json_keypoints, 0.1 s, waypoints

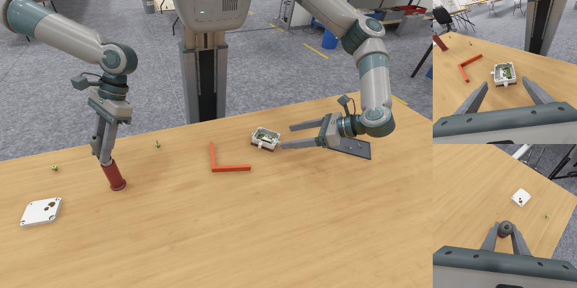R 528 -478 146, 24 -43 -87, -87 -49 0, 33. L 552 120 66, -61 -55 -57, -67 74 -1, 98. Base. Camera 1032 -314 589, -69 23 -69, 32 95 0
{"right": {"points": [499.0, -426.3, 250.3, 551.2, -465.0, 146.1, 505.4, -490.9, 146.1]}, "left": {"points": [625.4, 186.1, 134.0, 512.9, 163.8, 65.3, 591.9, 75.8, 66.2]}, "base": [0.0, 0.0, 0.000]}

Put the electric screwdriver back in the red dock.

{"right": {"points": [498.8, -425.9, 250.1, 536.8, -473.1, 146.1, 519.4, -483.0, 146.1]}, "left": {"points": [624.2, 186.2, 134.0, 511.7, 163.6, 65.2, 591.3, 76.3, 65.2]}, "base": [0.0, 0.1, 0.001]}
